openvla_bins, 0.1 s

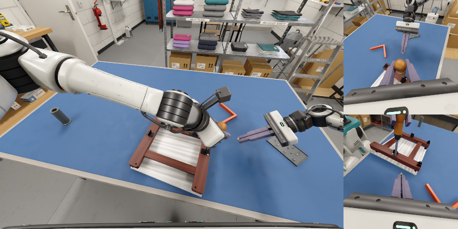R 304 110 541, -78 41 48, -3 -78 62, 2. L 174 57 427, 65 26 71, 39 69 -61, 35. Base. Camera 566, 0 -66 -75

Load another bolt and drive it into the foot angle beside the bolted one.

119 128 125 125 121 135 0 128 128 128 128 128 128 0 128 128 128
